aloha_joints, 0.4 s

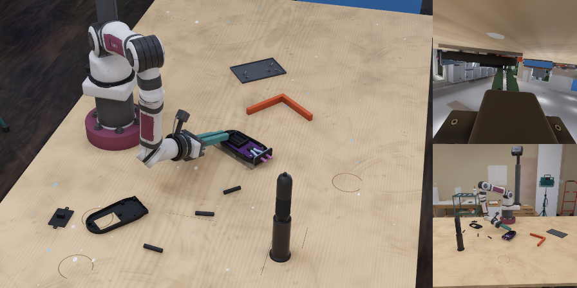R joints 49 65 125 51 84 -36, 293 -1 43, 50 82 -28, -86 52 -2, 6. Camera 686 -1460 1160, -21 77 -60, 96 26 -1
[0.862, 1.127, 2.190, 0.889, 1.466, -0.620, 0.08]

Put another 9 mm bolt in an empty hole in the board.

[0.862, 1.136, 2.185, 0.893, 1.463, -0.624, 0.00]
